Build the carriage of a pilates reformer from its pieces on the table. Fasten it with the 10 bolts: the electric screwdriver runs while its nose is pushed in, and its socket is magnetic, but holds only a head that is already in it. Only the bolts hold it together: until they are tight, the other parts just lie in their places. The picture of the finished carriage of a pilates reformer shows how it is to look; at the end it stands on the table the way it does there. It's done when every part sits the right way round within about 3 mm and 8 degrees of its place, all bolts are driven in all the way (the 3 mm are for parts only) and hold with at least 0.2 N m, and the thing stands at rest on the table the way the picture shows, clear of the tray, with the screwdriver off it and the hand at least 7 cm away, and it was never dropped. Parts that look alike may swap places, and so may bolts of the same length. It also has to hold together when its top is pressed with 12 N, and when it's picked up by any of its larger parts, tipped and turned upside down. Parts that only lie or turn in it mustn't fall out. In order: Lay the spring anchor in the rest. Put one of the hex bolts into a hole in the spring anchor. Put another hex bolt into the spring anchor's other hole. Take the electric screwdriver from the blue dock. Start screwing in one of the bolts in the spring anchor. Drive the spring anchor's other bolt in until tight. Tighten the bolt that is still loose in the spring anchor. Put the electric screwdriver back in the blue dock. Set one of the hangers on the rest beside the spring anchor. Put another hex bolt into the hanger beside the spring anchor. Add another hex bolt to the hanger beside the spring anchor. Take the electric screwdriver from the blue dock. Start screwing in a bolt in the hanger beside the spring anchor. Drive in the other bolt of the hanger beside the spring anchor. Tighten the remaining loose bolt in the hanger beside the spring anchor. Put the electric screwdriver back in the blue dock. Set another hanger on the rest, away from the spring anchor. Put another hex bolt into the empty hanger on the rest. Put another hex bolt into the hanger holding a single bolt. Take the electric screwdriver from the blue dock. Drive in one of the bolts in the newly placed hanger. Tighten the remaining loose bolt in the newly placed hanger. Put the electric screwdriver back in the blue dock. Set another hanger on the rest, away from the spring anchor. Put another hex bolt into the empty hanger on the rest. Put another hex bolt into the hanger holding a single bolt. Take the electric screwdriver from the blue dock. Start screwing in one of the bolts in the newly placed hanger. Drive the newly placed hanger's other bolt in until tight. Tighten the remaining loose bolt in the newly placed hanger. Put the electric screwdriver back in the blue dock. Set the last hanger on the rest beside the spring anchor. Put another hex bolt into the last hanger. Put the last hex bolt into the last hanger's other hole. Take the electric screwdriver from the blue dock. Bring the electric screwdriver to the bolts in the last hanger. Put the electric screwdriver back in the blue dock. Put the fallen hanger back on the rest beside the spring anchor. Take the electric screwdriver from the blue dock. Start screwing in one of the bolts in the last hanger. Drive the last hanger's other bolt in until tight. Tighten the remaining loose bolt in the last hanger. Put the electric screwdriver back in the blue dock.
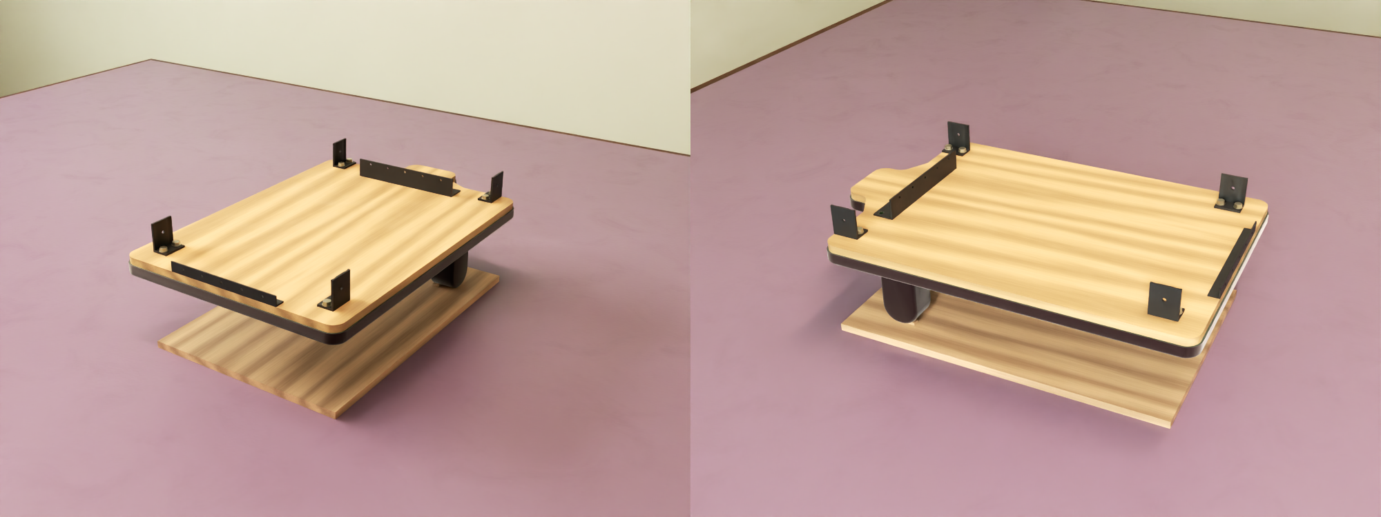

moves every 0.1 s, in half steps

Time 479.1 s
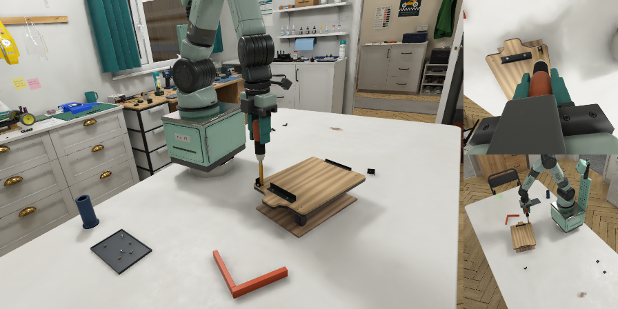C525 R512574434500600500442500582034e495453483

hold
hold
hold
hold
hold
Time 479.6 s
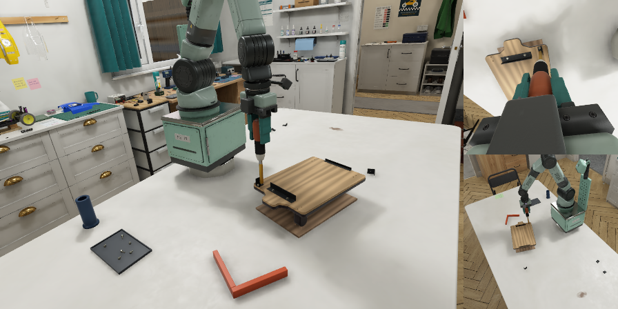C525 R512574434500600500442500582034e495453483

hold
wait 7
R500498500
R500504500
R500510500
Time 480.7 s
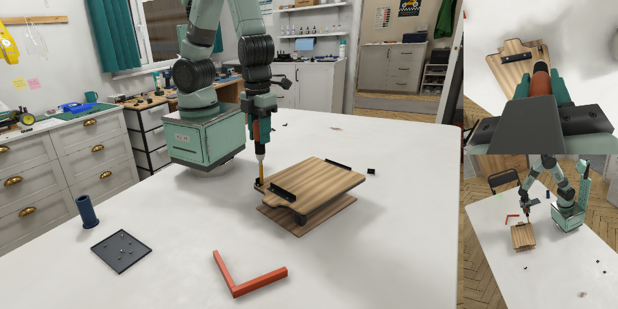C525 R512574434500600501442500582034e495453483

R500512500
R500508500
R500500500
R500494500
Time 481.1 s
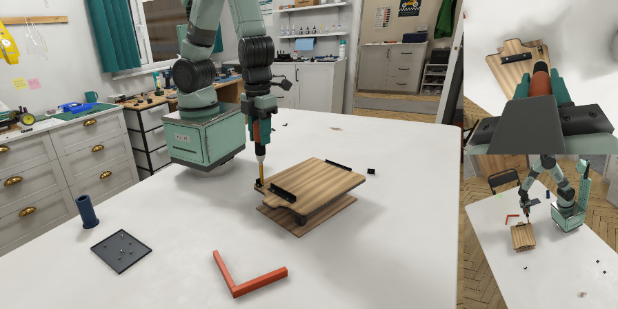C525 R512575434501600501442500582034e495453482

R500494502
hold
R500496500
hold
